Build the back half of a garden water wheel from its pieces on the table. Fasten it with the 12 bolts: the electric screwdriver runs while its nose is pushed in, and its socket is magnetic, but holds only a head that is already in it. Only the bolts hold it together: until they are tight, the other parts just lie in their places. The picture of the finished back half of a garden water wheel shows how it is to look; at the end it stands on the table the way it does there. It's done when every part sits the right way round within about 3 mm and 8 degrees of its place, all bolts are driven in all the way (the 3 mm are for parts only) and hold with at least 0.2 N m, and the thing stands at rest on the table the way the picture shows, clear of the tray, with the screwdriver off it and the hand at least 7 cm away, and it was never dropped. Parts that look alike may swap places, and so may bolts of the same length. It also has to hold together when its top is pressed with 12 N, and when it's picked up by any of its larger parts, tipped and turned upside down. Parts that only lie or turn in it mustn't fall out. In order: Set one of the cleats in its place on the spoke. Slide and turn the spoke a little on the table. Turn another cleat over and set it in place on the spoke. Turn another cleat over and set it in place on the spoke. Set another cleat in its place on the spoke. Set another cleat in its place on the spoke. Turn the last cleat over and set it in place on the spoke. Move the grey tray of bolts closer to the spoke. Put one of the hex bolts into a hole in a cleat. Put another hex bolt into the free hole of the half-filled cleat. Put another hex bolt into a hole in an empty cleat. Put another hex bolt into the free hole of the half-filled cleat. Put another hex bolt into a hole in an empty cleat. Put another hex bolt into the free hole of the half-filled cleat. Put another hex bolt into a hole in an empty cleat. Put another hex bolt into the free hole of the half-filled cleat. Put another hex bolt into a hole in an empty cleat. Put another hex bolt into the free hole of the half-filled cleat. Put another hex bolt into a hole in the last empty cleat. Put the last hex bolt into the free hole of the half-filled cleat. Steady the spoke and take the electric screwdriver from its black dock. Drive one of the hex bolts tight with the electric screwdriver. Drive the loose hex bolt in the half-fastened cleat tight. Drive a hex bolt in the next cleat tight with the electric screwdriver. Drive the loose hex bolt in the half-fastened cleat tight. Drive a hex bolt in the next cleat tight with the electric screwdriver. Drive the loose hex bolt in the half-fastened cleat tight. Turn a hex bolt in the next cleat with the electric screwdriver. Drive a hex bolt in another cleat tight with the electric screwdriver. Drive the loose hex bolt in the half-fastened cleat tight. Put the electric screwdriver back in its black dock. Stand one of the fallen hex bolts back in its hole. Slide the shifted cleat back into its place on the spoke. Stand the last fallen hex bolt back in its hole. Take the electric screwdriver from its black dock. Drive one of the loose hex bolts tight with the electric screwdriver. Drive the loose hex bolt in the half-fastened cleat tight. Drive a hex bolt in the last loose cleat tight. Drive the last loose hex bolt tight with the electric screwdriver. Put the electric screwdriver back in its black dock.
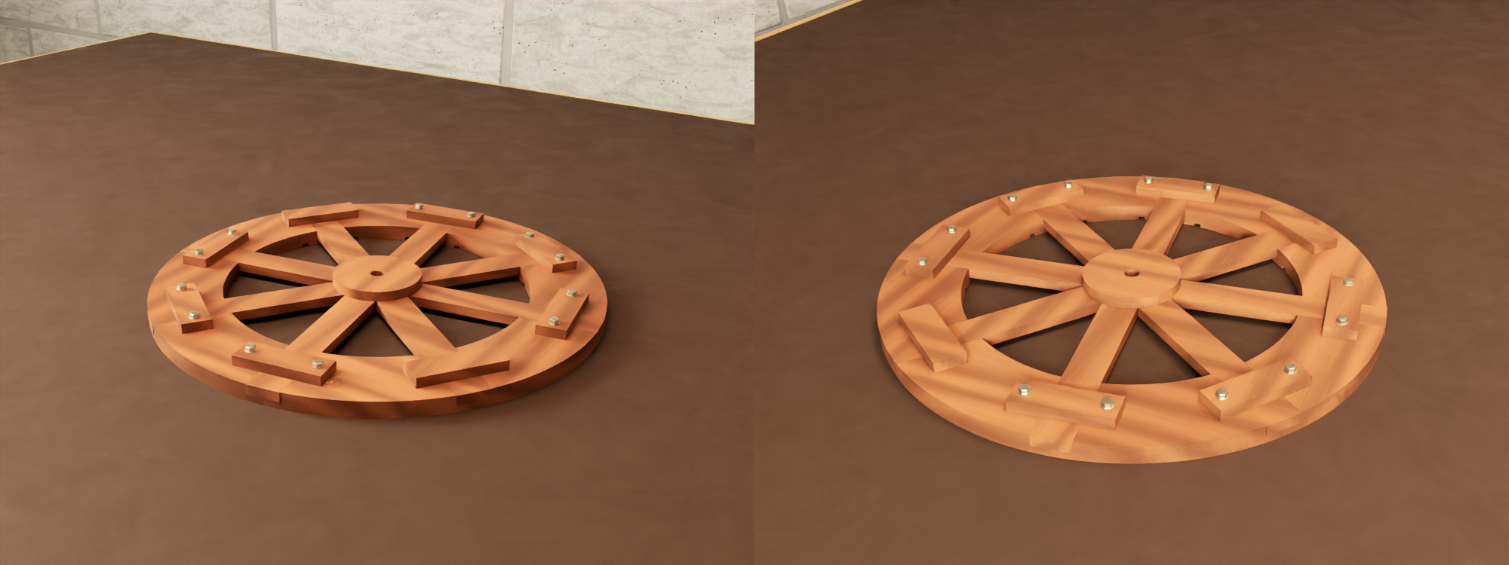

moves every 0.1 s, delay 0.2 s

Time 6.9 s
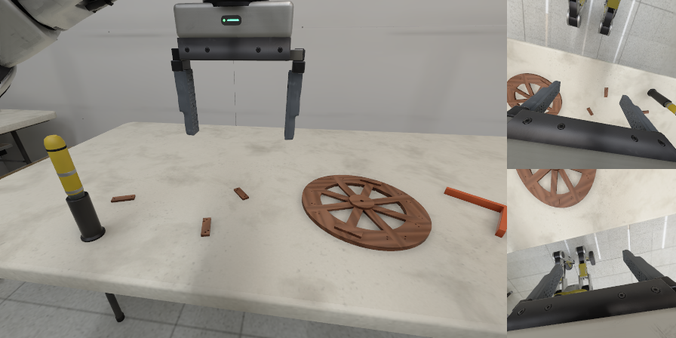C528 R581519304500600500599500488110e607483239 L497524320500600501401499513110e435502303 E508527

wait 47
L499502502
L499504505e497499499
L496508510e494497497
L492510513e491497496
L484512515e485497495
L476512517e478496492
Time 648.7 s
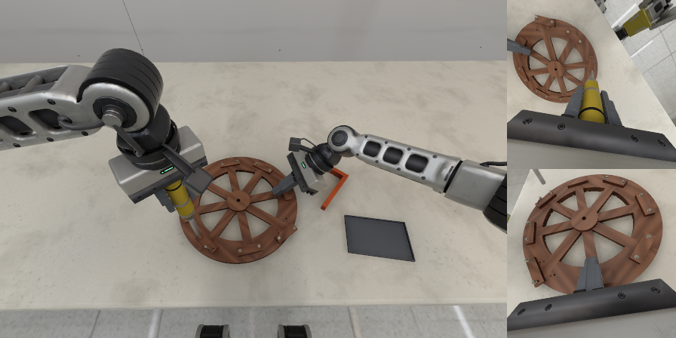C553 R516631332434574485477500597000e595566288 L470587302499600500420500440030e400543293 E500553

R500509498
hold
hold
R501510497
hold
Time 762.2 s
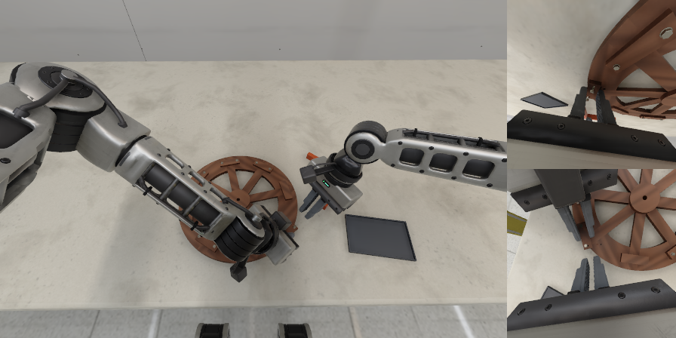C553 R528623307468594485445494583015e605554278 L518631299546582535440500580018e439545305 E500553

R496503498
R498502499
hold
R500500500
hold
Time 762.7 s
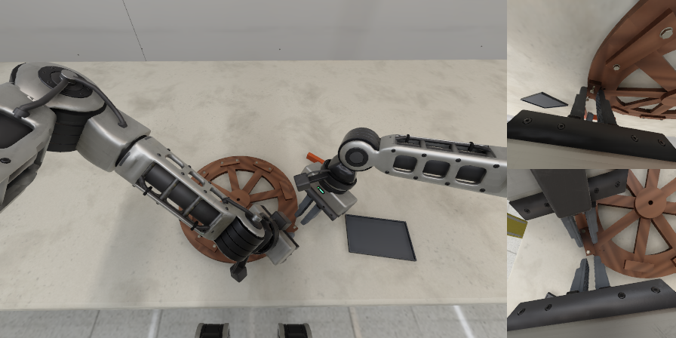C553 R526625305468594485444494583012e604555279 L518631299546582535440500580018e439545305 E500553

hold
hold
hold
hold
hold
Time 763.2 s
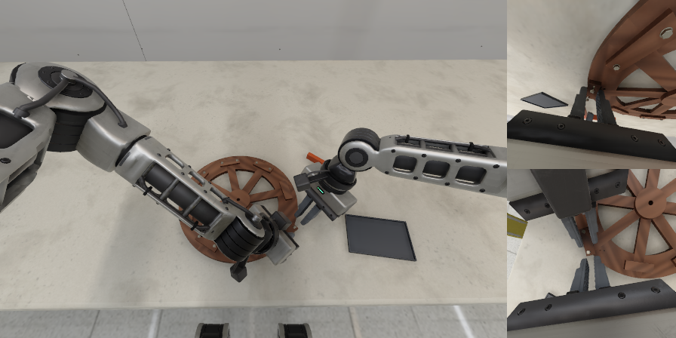C553 R526625305468594485444494583012e604555279 L518631299546582535440500580018e439545305 E500553

hold
hold
hold
hold
hold
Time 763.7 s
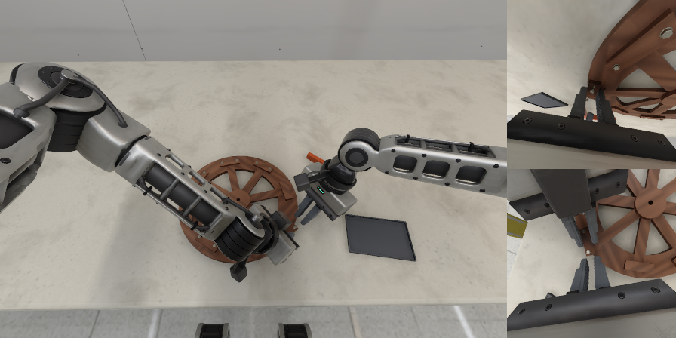C553 R526625305468594485444494583012e604555279 L518631299546582535440500580018e439545305 E500553

hold
hold
hold
hold
hold
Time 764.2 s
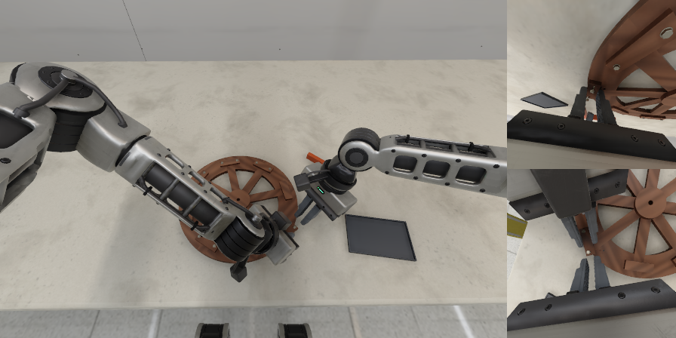C553 R526625305468594485444494583012e604555279 L518631299546582535440500580018e439545305 E500553

hold
hold
hold
hold
hold
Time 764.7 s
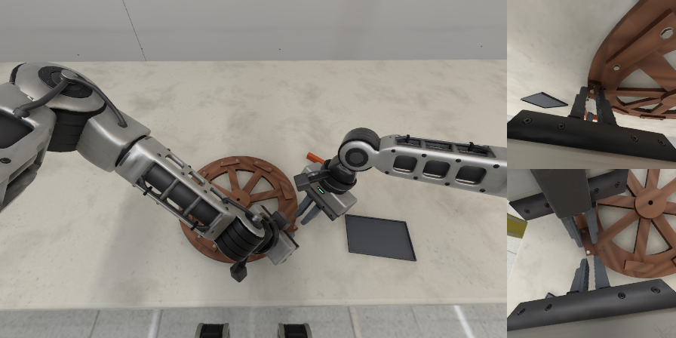C553 R526625305468594485444494583012e604555279 L518631299546582535440500580018e439545305 E500553

hold
hold
hold
hold
hold
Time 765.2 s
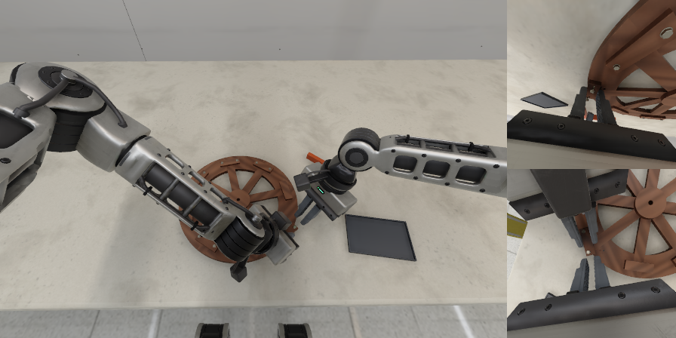C553 R526625305468594485444494583012e604555279 L518631299546582535440500580018e439545305 E500553

hold
hold
hold
hold
hold
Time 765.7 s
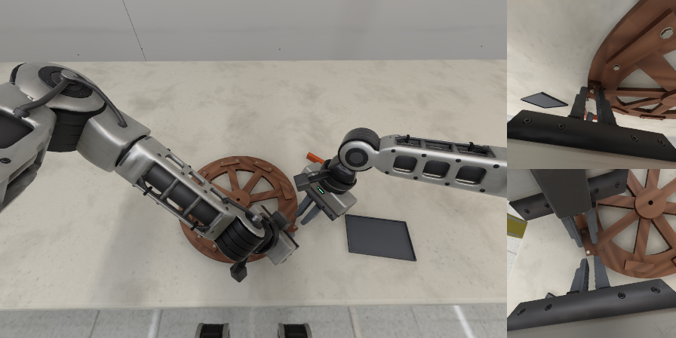C553 R526625305468594485444494583012e604555279 L518631299546582535440500580018e439545305 E500553

hold
hold
hold
hold
hold
